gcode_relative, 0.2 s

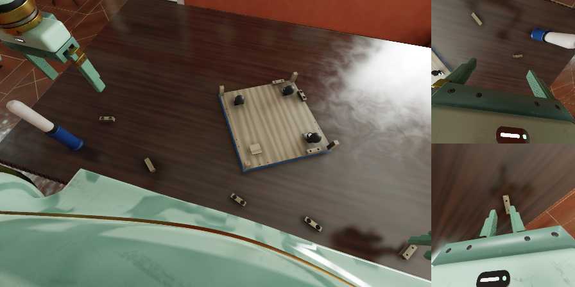R 251 -461 817, 1 0 -100, -60 -80 0, 28. L 337 400 1019, 0 0 -100, 0 100 0, 110. Base. Camera 137 18 1321, 42 13 -90, 29 -96 0

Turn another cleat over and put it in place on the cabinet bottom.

T1 G91 G1 X-6.1 Y-4.6 Z-5.2
